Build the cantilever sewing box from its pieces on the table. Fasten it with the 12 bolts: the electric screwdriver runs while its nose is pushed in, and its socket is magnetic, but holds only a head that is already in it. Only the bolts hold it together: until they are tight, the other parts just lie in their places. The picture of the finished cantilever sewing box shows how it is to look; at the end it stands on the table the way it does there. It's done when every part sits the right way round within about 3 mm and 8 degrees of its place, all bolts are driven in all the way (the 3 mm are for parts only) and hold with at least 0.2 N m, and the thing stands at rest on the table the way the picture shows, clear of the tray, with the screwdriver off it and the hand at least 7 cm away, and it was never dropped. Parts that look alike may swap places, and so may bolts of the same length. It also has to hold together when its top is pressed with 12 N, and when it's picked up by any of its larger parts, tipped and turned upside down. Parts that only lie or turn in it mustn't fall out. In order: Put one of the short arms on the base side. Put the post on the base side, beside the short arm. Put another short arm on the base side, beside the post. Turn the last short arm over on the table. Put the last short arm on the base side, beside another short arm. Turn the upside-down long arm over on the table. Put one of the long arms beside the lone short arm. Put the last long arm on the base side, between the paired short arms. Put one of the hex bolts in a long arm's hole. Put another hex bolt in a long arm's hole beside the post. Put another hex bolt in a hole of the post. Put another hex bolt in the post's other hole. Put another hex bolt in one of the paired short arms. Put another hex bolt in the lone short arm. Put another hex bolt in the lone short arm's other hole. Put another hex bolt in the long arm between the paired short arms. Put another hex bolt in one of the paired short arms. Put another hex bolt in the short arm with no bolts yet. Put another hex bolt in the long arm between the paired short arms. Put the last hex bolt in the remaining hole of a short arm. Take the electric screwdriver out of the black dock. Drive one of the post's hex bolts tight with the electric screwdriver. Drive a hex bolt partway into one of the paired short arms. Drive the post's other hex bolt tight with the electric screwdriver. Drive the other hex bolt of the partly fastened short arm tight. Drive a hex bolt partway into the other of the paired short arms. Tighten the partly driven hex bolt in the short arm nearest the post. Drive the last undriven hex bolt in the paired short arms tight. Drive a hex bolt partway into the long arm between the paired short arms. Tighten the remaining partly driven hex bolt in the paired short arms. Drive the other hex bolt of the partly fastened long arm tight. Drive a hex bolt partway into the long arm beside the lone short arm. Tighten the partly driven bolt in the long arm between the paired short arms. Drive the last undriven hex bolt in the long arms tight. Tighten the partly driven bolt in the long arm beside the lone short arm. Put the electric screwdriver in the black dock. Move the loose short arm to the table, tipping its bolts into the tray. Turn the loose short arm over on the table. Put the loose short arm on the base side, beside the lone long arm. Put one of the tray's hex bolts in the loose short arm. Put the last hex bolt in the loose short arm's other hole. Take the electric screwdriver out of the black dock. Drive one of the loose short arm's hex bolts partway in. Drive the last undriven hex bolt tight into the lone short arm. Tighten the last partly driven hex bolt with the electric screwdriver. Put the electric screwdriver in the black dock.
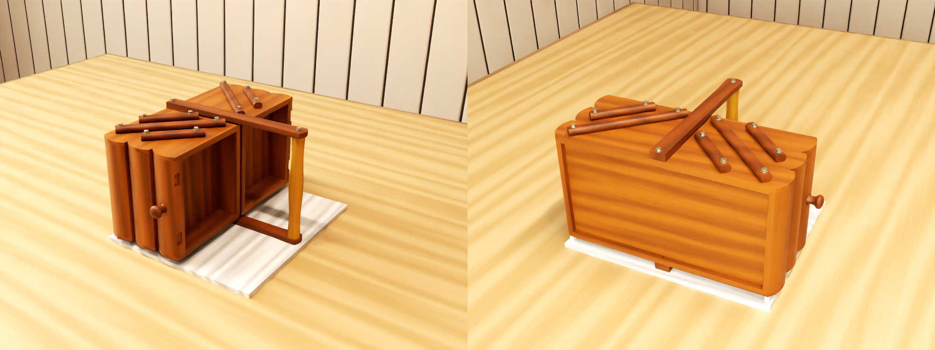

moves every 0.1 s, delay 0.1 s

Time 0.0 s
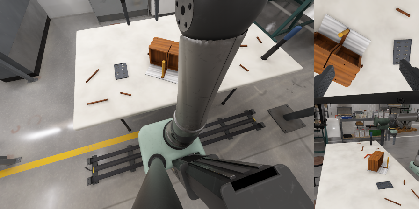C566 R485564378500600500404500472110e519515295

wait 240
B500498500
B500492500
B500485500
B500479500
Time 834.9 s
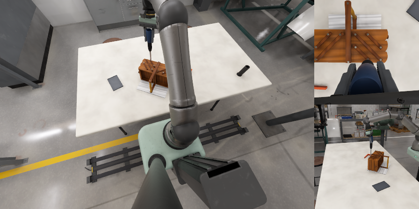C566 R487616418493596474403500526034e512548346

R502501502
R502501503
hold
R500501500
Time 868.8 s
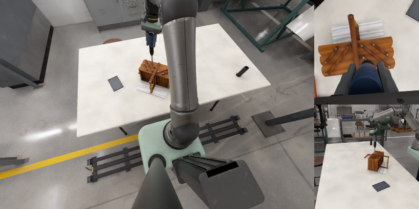C566 R491616407490596475408500539034e514537336

R501502499
R499502500
hold
R500500500
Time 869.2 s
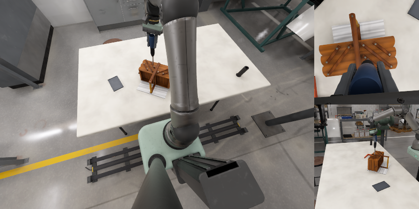C566 R491617407490596475408501539034e514537336

hold
hold
hold
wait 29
R501500498
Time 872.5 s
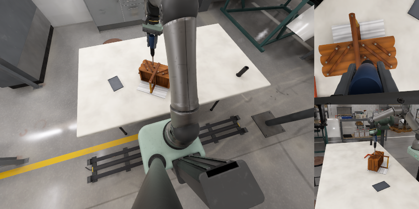C566 R491617407490596475408501538034e514537336

R502500497
R503499496
R503499496
R502500496
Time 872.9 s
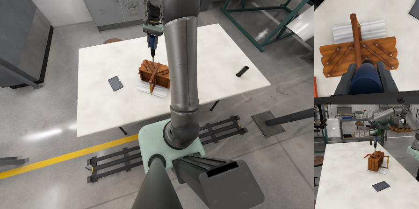C566 R492618406490596475408500539034e515536335

R501500497
hold
R501499499
hold
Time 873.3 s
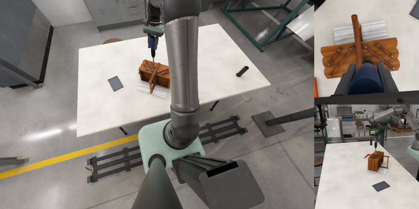C566 R492618405490596475408501538034e515535334

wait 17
R500499499
hold
hold
hold
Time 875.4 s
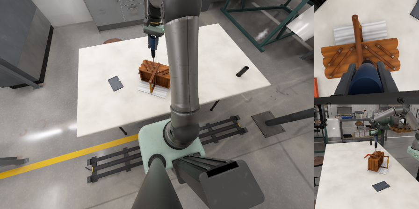C566 R493618405490596475408501538034e515535334

hold
hold
hold
hold
hold
hold
hold
hold
hold
hold
hold
hold
hold
hold
hold
R501499500
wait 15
R500500500
R500504500
R500507500e500508499
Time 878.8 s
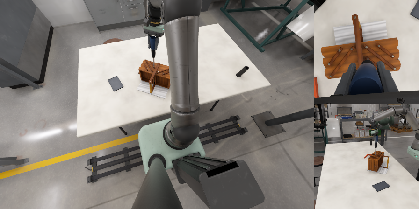C566 R493619405490596475408500538034e515535334

R500505500
hold
hold
hold
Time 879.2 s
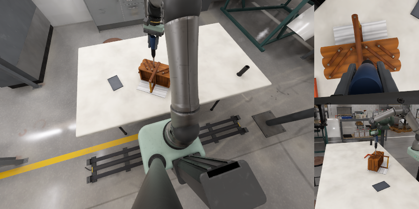C566 R493617405490596475408500538034e515535334

hold
hold
hold
hold
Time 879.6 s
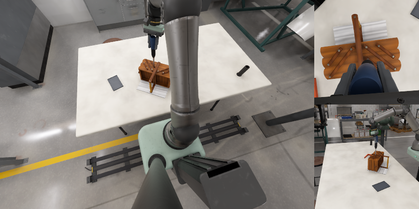C566 R493617405490596475408500538034e515535334

hold
hold
hold
hold
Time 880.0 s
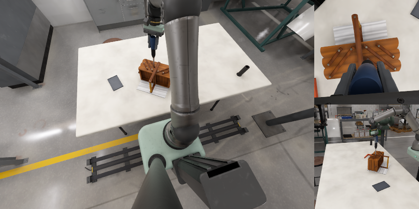C566 R493617405490596475408500538034e515535334

hold
hold
hold
hold
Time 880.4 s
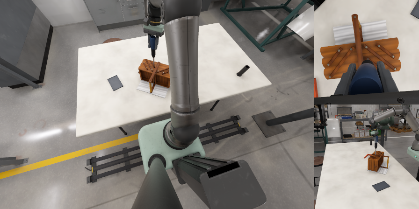C566 R493617405490596475408500538034e515535334

hold
hold
R500503500
R500504500
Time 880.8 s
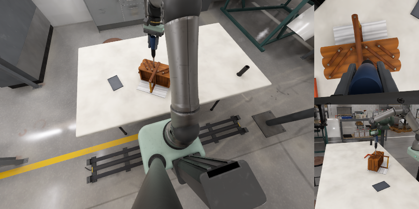C566 R493617405490596475408500538034e515535334

hold
hold
R500504500
hold
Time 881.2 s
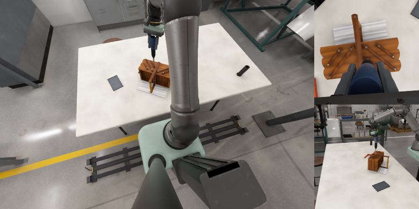C566 R493617405490596475408500538034e515535334

hold
R500504500
R500504499
hold
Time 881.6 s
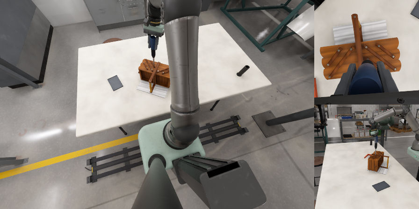C566 R493618405490596475408501538034e515535334

R500504500
hold
hold
R500504500
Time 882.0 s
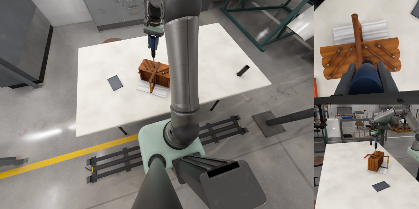C566 R493618405490596475408501538034e515535334

hold
hold
hold
hold
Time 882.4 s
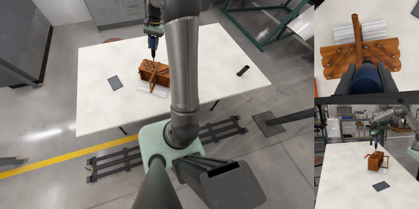C566 R493618405490596475408500538034e515536334

hold
R500504499
R500505500
hold
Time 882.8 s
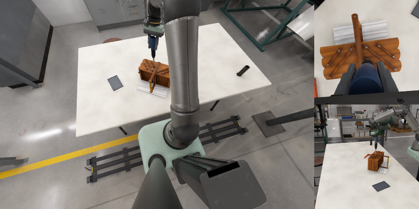C566 R493618405490596474407501537034e515536335

R500504498
hold
R500505498
hold
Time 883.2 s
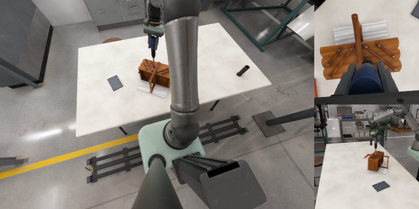C566 R493618405490596474408501538034e515536335

hold
hold
R500505498
hold
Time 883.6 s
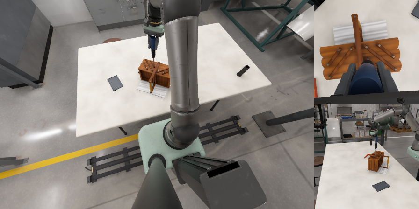C566 R493618405490596475408501538034e515536335

hold
R500505499
hold
hold
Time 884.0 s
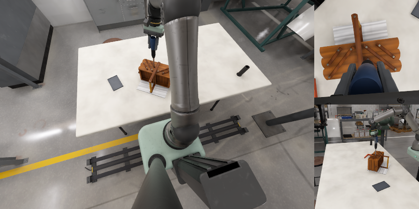C566 R493618405490596475408501538034e515536335

hold
hold
R500504499
hold
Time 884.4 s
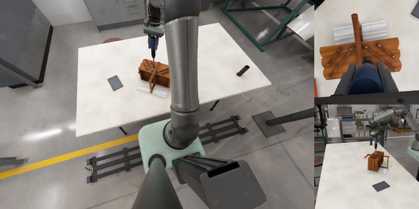C566 R493618405490596475408500538034e515536335

hold
hold
hold
hold
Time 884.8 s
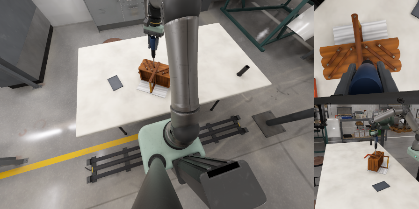C566 R493618405490596475408500538034e515536334

hold
hold
hold
hold
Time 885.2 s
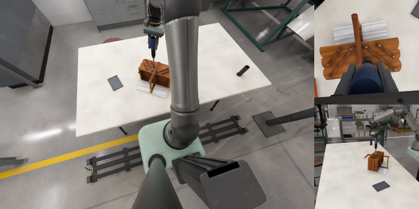C566 R493618405490596475408500538034e515536334

hold
hold
hold
hold
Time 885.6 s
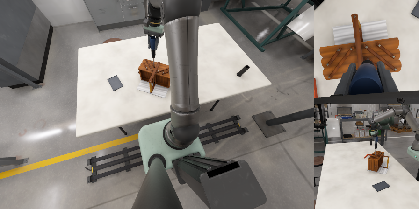C566 R493618405490596475408500538034e515536334

hold
hold
hold
hold
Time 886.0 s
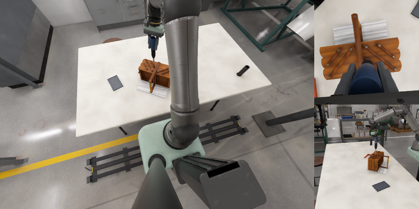C566 R493618405490596475408500539034e515535334

hold
hold
R500499500
R500493500
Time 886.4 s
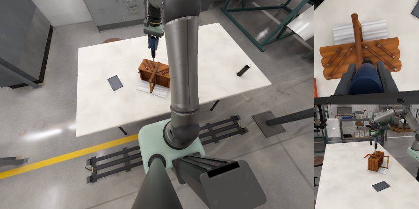C566 R493617405490596475408501538034e515535334

R500490500500502500500
R500487499500504500500
R499486499500508500500
R497490499500514500500
